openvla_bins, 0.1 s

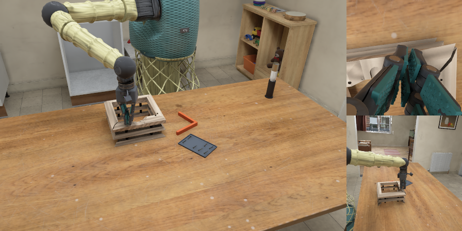R -190 14 1248, -1 87 49, -100 -5 7, 5. Base. Camera 816, 1 -84 -54

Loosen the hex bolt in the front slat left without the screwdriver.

129 128 128 129 110 116 0 128 128 128
